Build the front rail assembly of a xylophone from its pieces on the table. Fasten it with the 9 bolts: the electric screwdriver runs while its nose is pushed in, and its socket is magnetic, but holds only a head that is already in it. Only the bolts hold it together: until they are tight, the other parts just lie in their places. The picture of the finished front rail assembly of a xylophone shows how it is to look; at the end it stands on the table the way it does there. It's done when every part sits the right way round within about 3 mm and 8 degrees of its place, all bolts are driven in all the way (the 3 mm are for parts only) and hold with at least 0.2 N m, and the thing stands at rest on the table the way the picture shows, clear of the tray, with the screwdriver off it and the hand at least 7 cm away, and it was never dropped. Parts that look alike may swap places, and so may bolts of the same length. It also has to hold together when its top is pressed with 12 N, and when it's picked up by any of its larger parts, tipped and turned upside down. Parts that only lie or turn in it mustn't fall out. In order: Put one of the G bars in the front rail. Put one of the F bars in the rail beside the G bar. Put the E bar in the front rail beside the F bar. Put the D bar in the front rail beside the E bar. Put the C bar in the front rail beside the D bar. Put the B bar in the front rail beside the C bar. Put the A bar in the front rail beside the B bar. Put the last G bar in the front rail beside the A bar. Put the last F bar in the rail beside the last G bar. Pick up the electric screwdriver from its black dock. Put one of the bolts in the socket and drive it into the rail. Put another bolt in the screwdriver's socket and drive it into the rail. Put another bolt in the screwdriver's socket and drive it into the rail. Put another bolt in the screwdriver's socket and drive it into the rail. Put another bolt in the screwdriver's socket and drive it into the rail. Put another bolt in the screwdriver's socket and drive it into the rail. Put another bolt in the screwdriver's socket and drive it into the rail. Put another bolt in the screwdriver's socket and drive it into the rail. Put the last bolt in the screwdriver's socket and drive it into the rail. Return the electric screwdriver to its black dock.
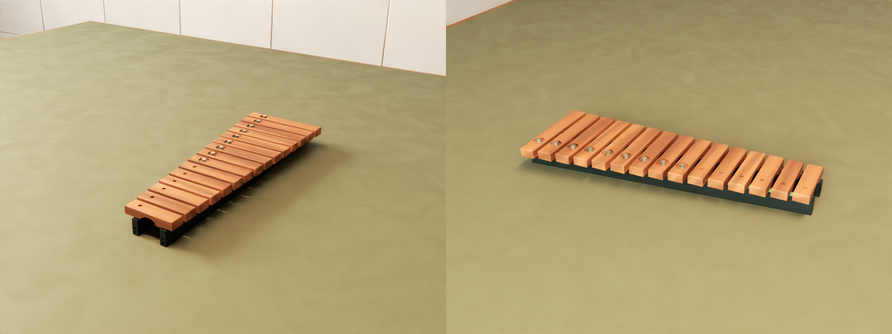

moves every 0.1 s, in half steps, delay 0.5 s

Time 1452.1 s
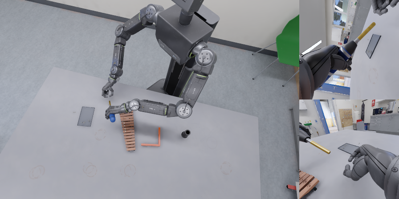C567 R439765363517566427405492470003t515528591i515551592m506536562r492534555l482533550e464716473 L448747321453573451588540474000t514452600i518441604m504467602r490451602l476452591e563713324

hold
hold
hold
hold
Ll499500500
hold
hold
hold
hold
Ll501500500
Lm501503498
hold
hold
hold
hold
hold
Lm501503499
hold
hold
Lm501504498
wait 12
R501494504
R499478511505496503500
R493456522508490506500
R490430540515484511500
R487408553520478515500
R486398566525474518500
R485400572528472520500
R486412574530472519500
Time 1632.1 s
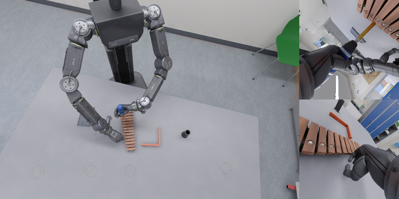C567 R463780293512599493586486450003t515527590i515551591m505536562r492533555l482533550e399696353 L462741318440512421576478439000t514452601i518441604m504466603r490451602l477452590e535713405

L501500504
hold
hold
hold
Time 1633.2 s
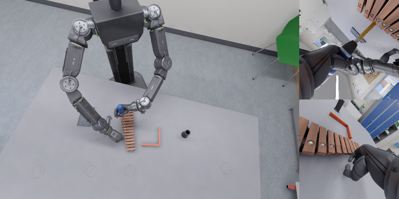C567 R463780293512599493586486450003t515527590i515551591m505536562r492533555l482533550e399696353 L462741318440512421576479439000t514452601i518441604m504466603r490451602l477452590e534713405

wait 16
L501496504
L501492504
L503492503
hold
hold
L501496504
L501500504
L501502504
hold
hold
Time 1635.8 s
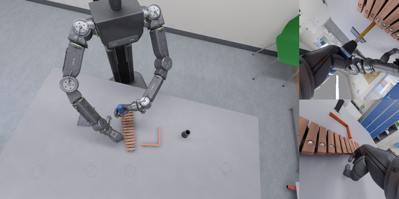C567 R463780293512599493586486450003t515527590i515551591m505536562r492533555l482533550e399696353 L462741318440512421576479439000t514452601i518441604m504466603r490451602l477452590e535713405

hold
hold
hold
hold
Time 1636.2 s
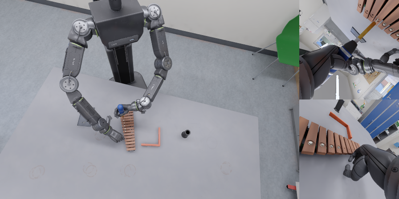C567 R463780293512599493586486450003t515527590i515551591m505536562r492533555l482533550e399696353 L462741318440512421576479439000t514452601i518441604m504466603r490451602l477452590e534713405

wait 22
L500498502
L501500504
L501502504
L501502504
L501502504
hold
L501502504
hold
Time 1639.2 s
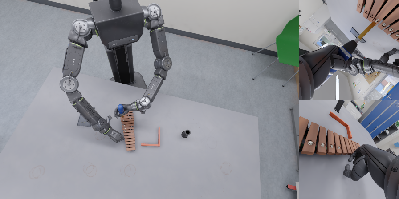C567 R463780293512599493586486450003t515527590i515551591m505536562r492533555l482533550e399696353 L462742318440512421576479439000t514452601i518441604m504466603r490451602l477452590e534714405

L501502504
L501502504
L501502504
hold
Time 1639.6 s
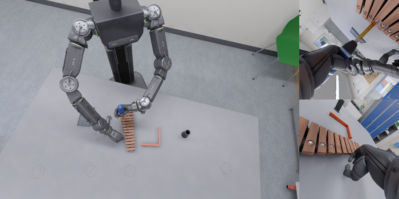C567 R463780293512599493586486450003t515527590i515551591m505536562r492533555l482533550e399696353 L462742318440512421576479439000t514452601i518441604m504466603r490451602l477452590e534714405

hold
hold
hold
hold
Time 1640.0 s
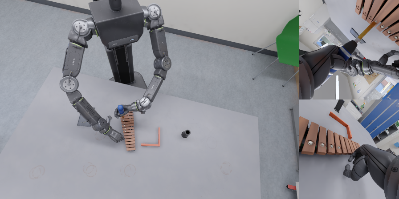C567 R463780293512599493586486450003t515527590i515551591m505536562r492533555l482533550e399696353 L462743318440512421576479439000t514452601i518441604m504466603r490451602l477452590e533714405

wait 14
Lm500505497
hold
hold
hold
Lm500504498
hold
hold
hold
L500500502
L500502502
L500504502
L501506504
L501504504
hold
L500502502
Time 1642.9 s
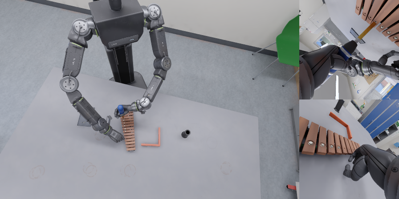C567 R463780293512599493586486450003t515527590i515551591m505536562r492533555l482533550e399696353 L462744318440512421576479439000t514452601i518441604m504466603r490451602l477452590e533714405

hold
hold
hold
hold
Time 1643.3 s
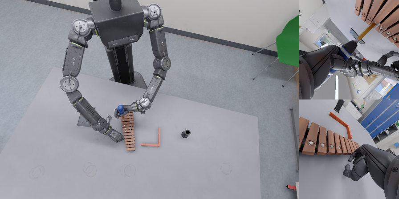C567 R463780293512599493586486450003t515527590i515551591m505536562r492533555l482533550e399696353 L462744318440513421576479439000t514452601i518441604m504466602r490451602l477452590e533714405

L501502504
hold
hold
L500502502
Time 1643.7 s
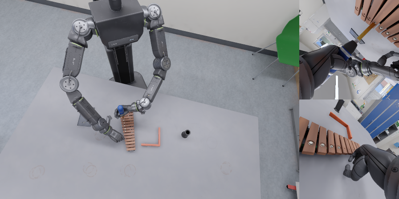C567 R463780293512599493586486450003t515527590i515551591m505536562r492533555l482533550e399696353 L462744318440513421576479439000t514452601i518441604m504466602r490451602l477452590e532714405

hold
hold
L501502504
hold
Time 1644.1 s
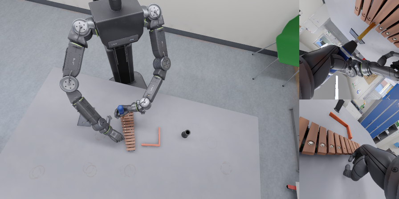C567 R463780293512599493586486450003t515527590i515551591m505536562r492533555l482533550e399696353 L462745318440513421576479439000t514452601i518441604m504466602r490451602l477452590e532714405

hold
hold
hold
L501502504
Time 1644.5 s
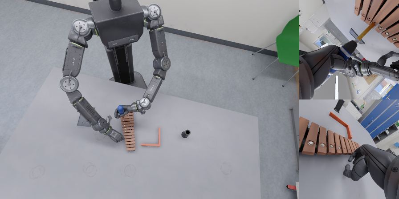C567 R463780293512599493586486450003t515527590i515551591m505536562r492533555l482533550e399696353 L462745318440513421576479439000t514452601i518441604m504466603r490451602l477452590e532714405

hold
hold
L501504504
hold
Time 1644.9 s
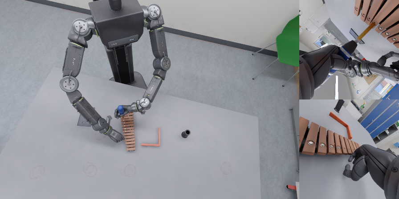C567 R463780293512599493586486450003t515527590i515551591m505536562r492533555l482533550e399696353 L462745318440513421576479439000t514452601i518441604m504466603r490451602l477452590e532714405

hold
hold
hold
hold
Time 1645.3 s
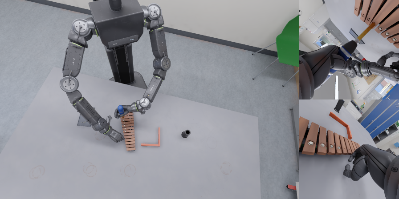C567 R463780293512599493586486450003t515527590i515551591m505536562r492533555l482533550e399696353 L462745318440513421576479439000t514452601i518441604m504466603r490451602l477452590e532714405

hold
hold
L501502504
hold
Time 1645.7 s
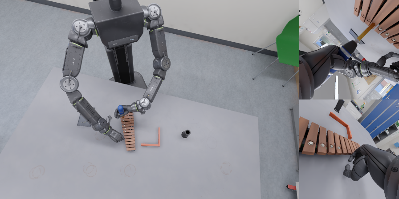C567 R463780293512599493586486450003t515527590i515551591m505536562r492533555l482533550e399696353 L462745318440513421576479439000t514452601i518441604m504466603r490451602l477452590e532714405

hold
L500502502
hold
L500502502
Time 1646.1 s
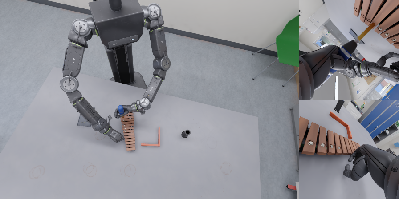C567 R463780293512599493586486450003t515527590i515551591m505536562r492533555l482533550e399696353 L462745318440513421576479439000t514452601i518441604m504466603r490451602l477452590e532714405

hold
hold
hold
hold
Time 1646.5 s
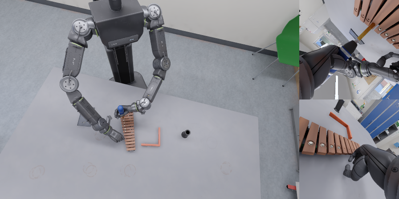C567 R463780293512599493586486450003t515527590i515551591m505536562r492533555l482533550e399696353 L462746318440513421576479439000t514452601i518441604m504466603r490451602l477452590e532714405

L501502504
hold
hold
hold
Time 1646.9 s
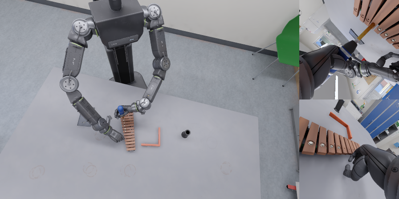C567 R463780293512599493586486450003t515527590i515551591m505536562r492533555l482533550e399696353 L462746318440513421576479439000t514452601i518441604m504466603r490451602l477452590e532714405

hold
hold
hold
hold
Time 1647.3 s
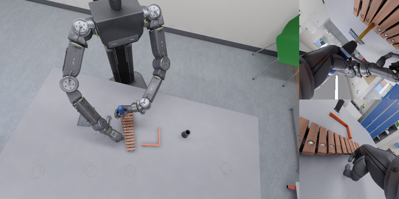C567 R463780293512599493586486450003t515527590i515551591m505536562r492533555l482533550e399696353 L462746318440513421576479439000t514452601i518440604m504466603r490451602l477452590e532714405

hold
hold
L501496504
L501492504
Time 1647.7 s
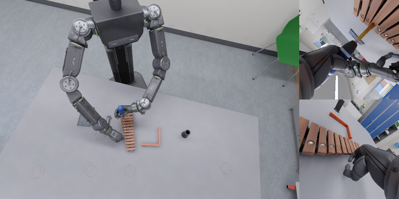C567 R463780293512599493586486450003t515527590i515551591m505536562r492533555l482533550e399696353 L462746318440513421576479439000t514452601i518440604m504466603r490451602l477452590e532714405

L501492504
hold
hold
hold
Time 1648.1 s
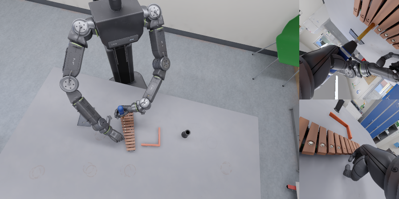C567 R463780293512599493586486450003t515527590i515551591m505536562r492533555l482533550e399696353 L462746318440513421576479439000t514452601i518440604m504466603r490451602l477452590e532714405

hold
hold
hold
hold
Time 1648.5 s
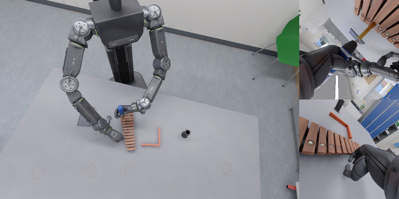C567 R463780293512599493586486450003t515527590i515551591m505536562r492533555l482533550e399696353 L462745318440513421576479439000t514452601i518440604m504466603r490451602l477452590e532714405

hold
hold
hold
hold
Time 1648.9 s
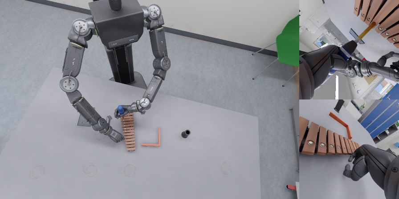C567 R463780293512599493586486450003t515527590i515551591m505536562r492533555l482533550e399696353 L462745318440512421576479439000t514452601i518440604m504466603r490451602l477452590e532714405

hold
hold
hold
hold
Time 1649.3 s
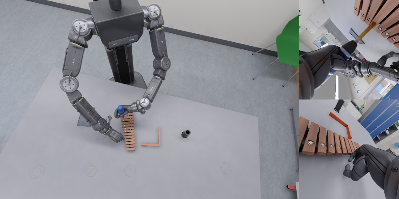C567 R463780293512599493586486450003t515527590i515551591m505536562r492533555l482533550e399696353 L462745318440512421576479439000t514452601i518440604m504466603r490451602l477452590e532714405

hold
hold
hold
hold
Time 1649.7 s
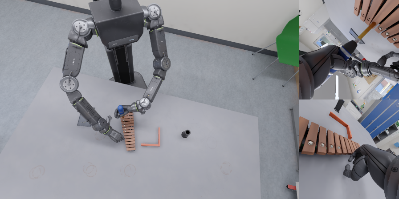C567 R463780293512599493586486450003t515527590i515551591m505536562r492533555l482533550e399696353 L462745318440512421576479439000t514452601i518440604m504466603r490451602l477452590e532714405

hold
hold
hold
hold
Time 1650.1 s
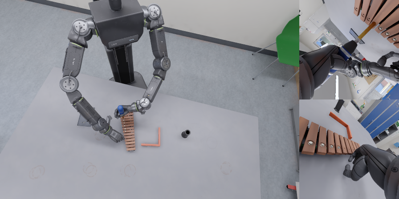C567 R463780293512599493586486450003t515527590i515551591m505536562r492533555l482533550e399696353 L462745318440512421576479439000t514452601i518440604m504466603r490451602l477452590e532714405

L503496503498500500500
L505494511493500504500
L509492520484500508500
L514490531474500513500
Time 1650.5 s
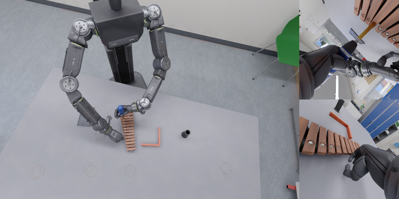C567 R463780293512599493586486450003t515527590i515551591m505536562r492533555l482533550e399696353 L462745318440512421576479439000t514452601i518440604m504466603r490451602l477452590e532714405

L521490540467500515500
L522492546463500518500
L525494547461500518500
L525500547461500518500
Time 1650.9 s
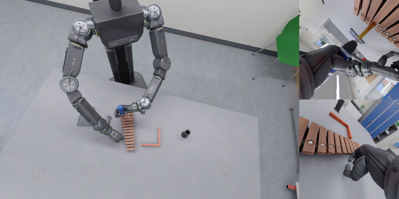C567 R463780293512599493586486450003t515527590i515551591m505536562r492533555l482533550e399696353 L462745319440510421576478439000t514452601i518440604m504466603r490451602l477452590e533715406

L522502546461498518500
L519500541467498517500
L512496532474500513500
L508488523
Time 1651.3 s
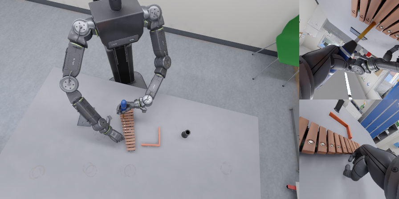C567 R463780293512599493586486450003t515527590i515551591m505536562r492533555l482533550e399696353 L465743325440489421579474444000t514452601i518440604m504466603r490451602l477452590e535721414

L504484515
L502484510
L501490506500500500500
hold
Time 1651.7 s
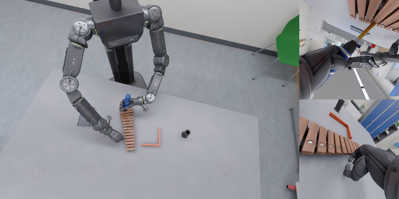C567 R463780293512599493586486450003t515527590i515551591m505536562r492533555l482533550e399696353 L469742333443466425582471450000t514452601i518440604m504466603r490451602l477452590e534728423

hold
hold
hold
L501498504
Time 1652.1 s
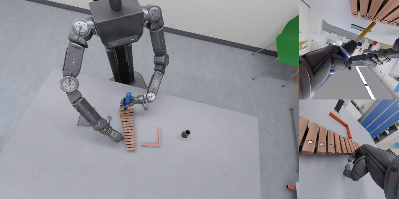C567 R463780293512599493586486450003t515527590i515551591m505536562r492533555l482533550e399696353 L470740335443462427582470452000t514452601i518440604m504466603r490451602l477452590e534729426

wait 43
Ll499500500
hold
hold
Ll501501500
hold
hold
hold
hold
hold
hold
hold
hold
hold
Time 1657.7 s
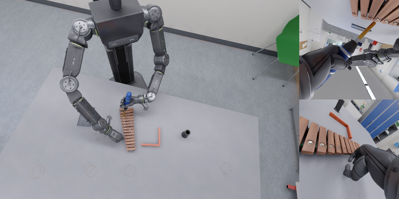C567 R463780293512599493586486450003t515527590i515551591m505536562r492533555l482533550e399696353 L470740335443462427582470452000t514452601i518440604m504466603r490451602l478453590e534729426

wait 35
Ll501501500
hold
hold
hold
hold
hold
hold
hold
hold
hold
hold
hold
hold
hold
Ll499500500
hold
hold
hold
Ll501500500
hold
hold
Ll501501500
hold
hold
hold
hold
hold
Ll500501500
hold
hold
hold
hold
hold
hold
hold
hold
hold
hold
hold
hold
hold
hold
hold
hold
hold
hold
hold
hold
hold
hold
hold
hold
hold
hold
hold
hold
hold
R497490503 L501490504
R490476501 L504474507
R486452502 L505460511
R492424508502500500500 L505452513
R502400524505500497500 L505458513
R511388543513500493500 L502472510
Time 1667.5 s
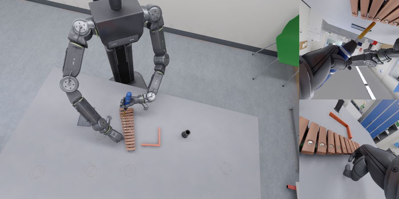C567 R463780293512599493586486450003t515527590i515551591m505536562r492533555l482533550e399696353 L470740335443462427582470452000t514452601i518440604m504466603r490451602l477452591e534729426

R513382561518500489500e463390491
R515378566520500489500 Le501498496
R513374567520502489500
R510374563520504489500
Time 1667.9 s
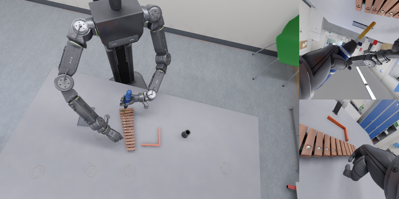C567 R462771293512599493586486450003t515527590i515551591m505536562r492533555l482533550e395690351 L471734336443462427582470451000t514452601i518440604m504466603r490451602l477452591e538729427

R506370563518504489500e453418526
R497368563518506489500e441436536
R480370561518510491500e426456548
R464376559517514494500e413476562
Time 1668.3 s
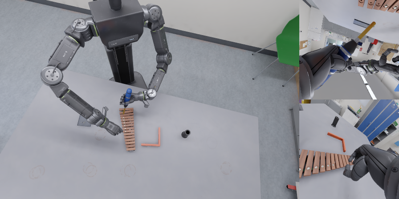C567 R464751302518598502584486448003t515527590i515551591m505536562r492533555l482533550e388671349 L471732337443462427582470451000t514452601i518440604m504466603r490451602l477452591e539728428

R439404553515520496500e405508572 Ll501500500
R412450543513526501500e401540579
R396500529510528506500e411558579
R390544516505528511500
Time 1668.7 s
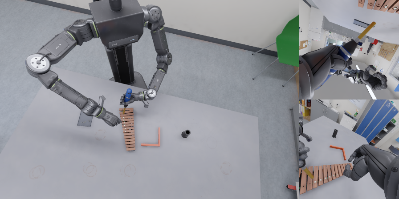C567 R464729312525596511581485444003t515527590i515551591m505536562r492533555l482533550e380655353 L471732337443462427582470451000t514452601i518440604m504466603r490451602l477452591e539729428

R397574508502526514500e451554558 Ll500501499
R402590504500524516500 L502496501m500504498e500498498
R406602505498520517500e475534538
R410606504496518517500 Le497492497
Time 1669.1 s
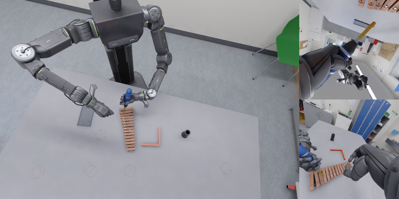C567 R453715321528595515573489433003t515527590i515551591m505536562r492533555l482533550e364654365 L471732337443462427582470451000t514452601i518440604m504466603r490451602l478452591e539729428

R412610504496518517500e488526519
R413606500494518516500 Le497492497
R415608499494518516500e500522502
R417606499494516518500 Le497492497
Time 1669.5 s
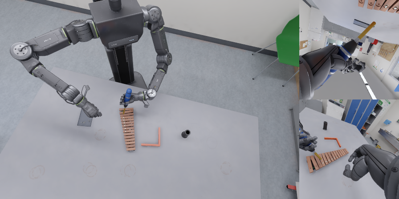C567 R435728321523597512563495422003t515527590i515551591m505536562r492533555l482533550e353663376 L471732337443462427582470451000t514452601i518440604m504466603r490451602l478452590e540730428

R417608499494516518500e510528489
R417602497492516518500 Le497492497
R423592499492514518500e510536491
R440570501493512514500
